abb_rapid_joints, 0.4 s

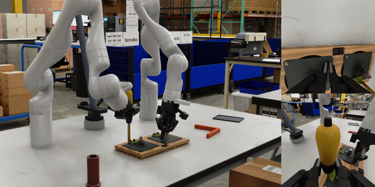R joints 4 44 9 109 -53 82 -19, 361 -110 922, -44 76 -47, 87 50 0, 30. L joints 51 42 31 108 -56 41 18, 439 26 812, 0 -26 -97, 0 -97 26, 4. Camera 1469 -1156 1275, -69 70 -18, 71 71 1
T_ROB_R: MoveAbsJ [3.7,44.1,8.6,109.1,-52.7,82.1,-19.5], vmax, fine, tool0;
T_ROB_R: g_MoveTo 30.3;
T_ROB_L: MoveAbsJ [51.0,41.9,30.6,108.3,-56.2,40.8,17.7], vmax, fine, tool0;
T_ROB_L: g_MoveTo 3.7;

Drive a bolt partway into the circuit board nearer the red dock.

T_ROB_R: MoveAbsJ [3.9,43.7,8.7,109.1,-52.6,81.9,-20.0], vmax, fine, tool0;
T_ROB_R: g_MoveTo 0.1;
T_ROB_L: MoveAbsJ [50.8,42.4,30.1,108.6,-56.8,40.2,18.3], vmax, fine, tool0;
T_ROB_L: g_MoveTo 7.2;
